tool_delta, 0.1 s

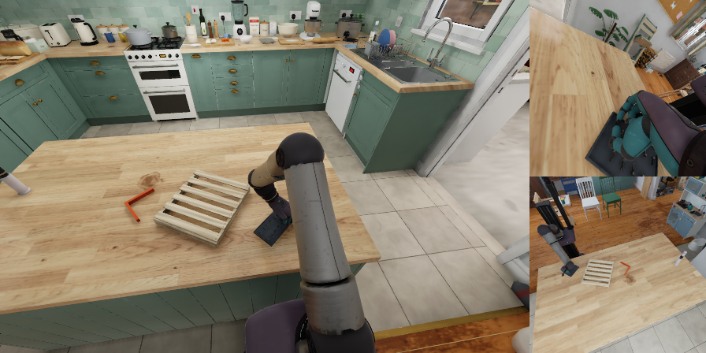R 92 753 490, 5 100 -3, 86 -6 -50, 4, tips 17 32 106, 18 59 108, 7 44 71, -9 40 64, -22 39 58. Base. Camera 766, 0 71 71, 100 0 0

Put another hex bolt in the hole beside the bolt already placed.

R500499498500500499498t500501500i500499500m500500500r500500500l500500500
